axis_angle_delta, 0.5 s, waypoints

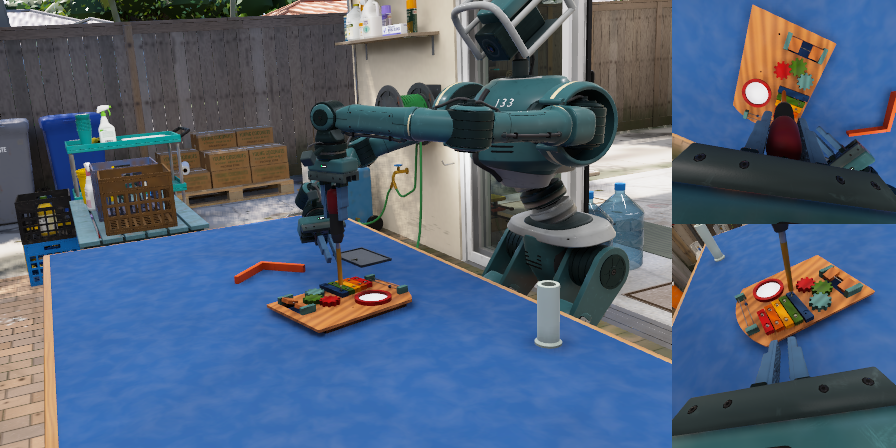R 504 -103 68, 7 83 -56, 100 -8 0, 12. L 545 35 204, 0 0 -100, 34 -94 0, 34. Base. Camera 1083 1354 520, -37 -90 -23, -92 39 -7

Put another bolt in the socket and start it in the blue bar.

right position: 0.0 0.1 0.0
left position: -0.2 0.1 -0.4; rotation: 0.05 -0.12 0.99 0.5; gripper: 0.0
base: 0.0 -0.1 0.0
